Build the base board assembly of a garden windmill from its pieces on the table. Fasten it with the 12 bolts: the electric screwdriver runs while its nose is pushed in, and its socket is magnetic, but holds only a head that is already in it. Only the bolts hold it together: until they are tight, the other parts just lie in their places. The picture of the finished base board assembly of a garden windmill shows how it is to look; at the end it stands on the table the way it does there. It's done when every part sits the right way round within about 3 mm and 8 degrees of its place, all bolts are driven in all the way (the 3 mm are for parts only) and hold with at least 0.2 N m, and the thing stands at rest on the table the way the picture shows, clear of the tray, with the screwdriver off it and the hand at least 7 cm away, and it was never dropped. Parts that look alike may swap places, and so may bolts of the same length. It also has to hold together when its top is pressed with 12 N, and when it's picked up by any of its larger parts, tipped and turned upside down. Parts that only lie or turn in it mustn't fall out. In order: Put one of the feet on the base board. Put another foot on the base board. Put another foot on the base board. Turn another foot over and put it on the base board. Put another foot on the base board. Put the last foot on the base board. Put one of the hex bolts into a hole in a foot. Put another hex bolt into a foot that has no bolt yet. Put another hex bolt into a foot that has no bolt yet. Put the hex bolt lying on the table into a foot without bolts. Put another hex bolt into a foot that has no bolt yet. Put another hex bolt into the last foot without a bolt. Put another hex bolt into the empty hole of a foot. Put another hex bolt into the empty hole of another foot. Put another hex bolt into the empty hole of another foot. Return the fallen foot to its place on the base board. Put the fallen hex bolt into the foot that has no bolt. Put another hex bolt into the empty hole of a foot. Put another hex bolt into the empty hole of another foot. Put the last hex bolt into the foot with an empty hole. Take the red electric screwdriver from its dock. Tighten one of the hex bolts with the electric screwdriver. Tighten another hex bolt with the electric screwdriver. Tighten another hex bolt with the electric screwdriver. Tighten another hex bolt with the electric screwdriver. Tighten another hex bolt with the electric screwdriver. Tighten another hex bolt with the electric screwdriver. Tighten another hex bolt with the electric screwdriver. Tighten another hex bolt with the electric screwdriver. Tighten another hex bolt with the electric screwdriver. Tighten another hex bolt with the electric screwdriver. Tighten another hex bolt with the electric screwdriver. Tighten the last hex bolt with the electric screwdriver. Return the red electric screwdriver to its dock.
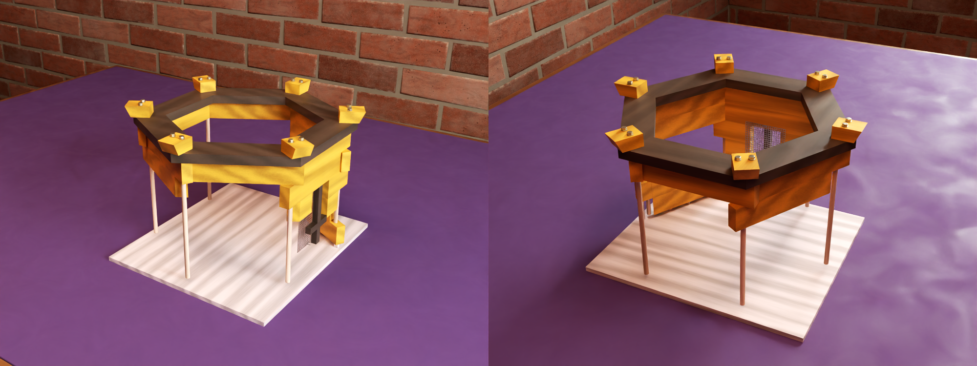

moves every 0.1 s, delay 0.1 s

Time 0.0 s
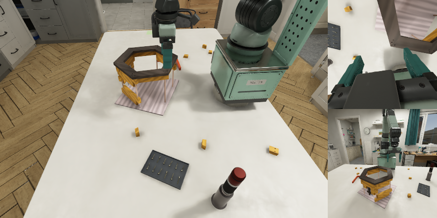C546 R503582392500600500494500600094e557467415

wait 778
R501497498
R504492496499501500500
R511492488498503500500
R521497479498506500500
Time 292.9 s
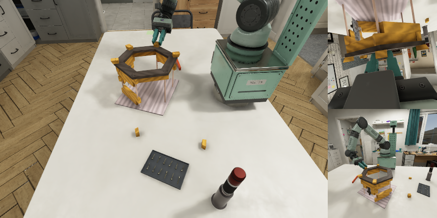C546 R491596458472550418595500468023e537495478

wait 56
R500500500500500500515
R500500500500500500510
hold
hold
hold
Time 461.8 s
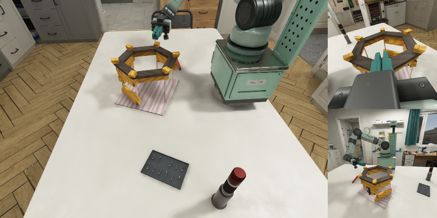C546 R490588458472515405404497528006e558517507

R500502500
R500502500
hold
R500501500
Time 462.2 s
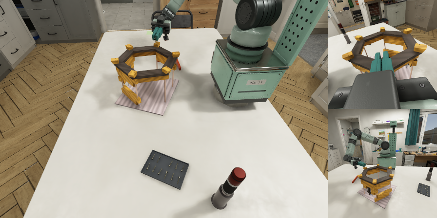C546 R490589458472515405404497528006e558517507

R500501500
hold
R500501500
hold
R500501501
R500502501
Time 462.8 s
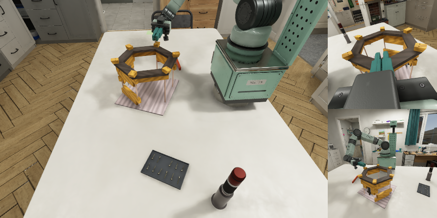C546 R490589458472515405404497528006e558518507

R500503500
R500504499
R500504500
R500504500
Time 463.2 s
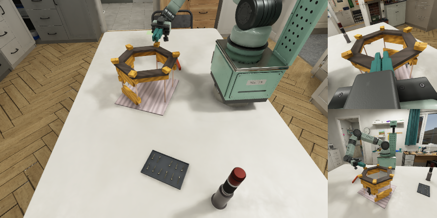C546 R490591458472515405404497528006e558519507

R500503500
hold
hold
hold
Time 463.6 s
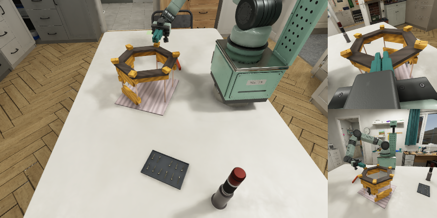C546 R490592458472515405404497528006e557520508

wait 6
R500500500500500500514
R500500500500500500504
hold
hold
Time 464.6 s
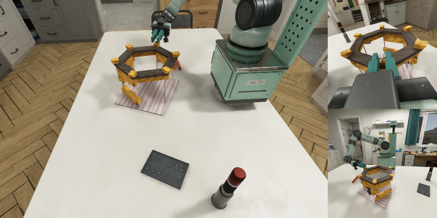C546 R490592458472515405404497528011e557520508

hold
hold
hold
hold
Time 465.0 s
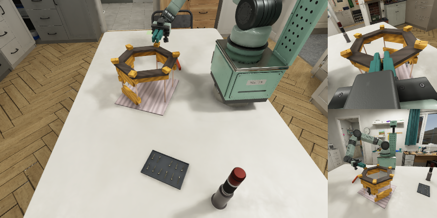C546 R490592458472515405404497528010e557520508

hold
hold
hold
hold
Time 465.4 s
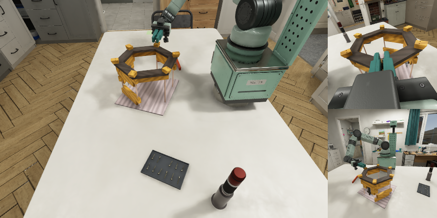C546 R490592458472515405404497528010e557520508

hold
hold
hold
hold
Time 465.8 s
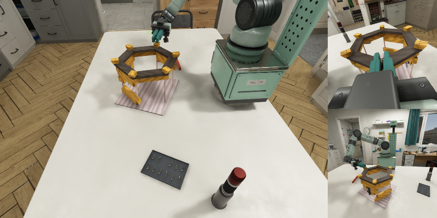C546 R490592458472515405404497528010e557520508

hold
hold
hold
hold
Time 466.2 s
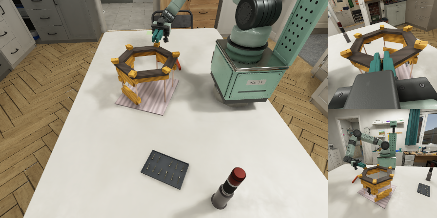C546 R490592458472515405404497528010e557520508

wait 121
R502495505
R503489510e503491497
R502478508501499499500
R501467502503498498500
R498464487508497495500
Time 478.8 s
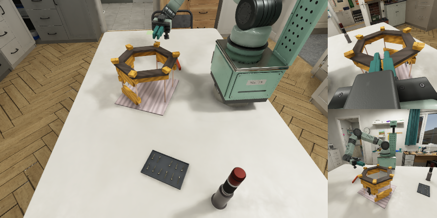C546 R490587461472516405404497528010e559515506

R496468472512496492500
R494476460514495492500
R494486454514495492510
R494494451513496492500
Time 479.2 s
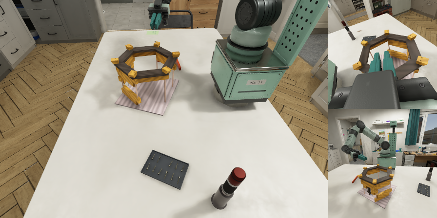C546 R489573450480534408403503522010e557496493

R494499449513497493500
R495503449512497494500
R495507448512497494500
R496509451512498494500
